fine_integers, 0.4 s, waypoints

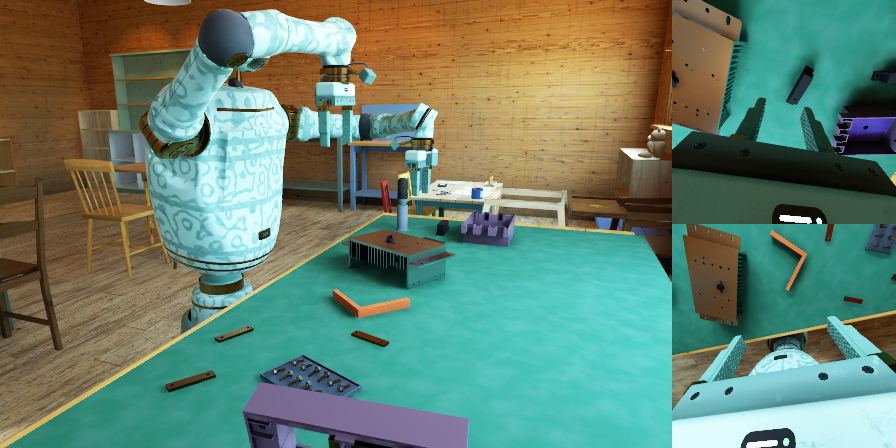R 405 -73 374, 0 0 -100, 0 -100 0, 110. L 492 339 197, 0 -1 -100, 27 96 -1, 48. Base. Camera 864 -1087 445, -40 88 -23, 91 41 -1
40485,-7295,37373,-31402,-38,45,11000,49180,33871,19706,-4251,-31118,90,4788,0,0,0

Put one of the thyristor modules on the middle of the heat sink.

40480,-7300,37379,-31404,-37,48,11000,53235,37327,6518,-7931,-30416,-30,4788,-1,1,0
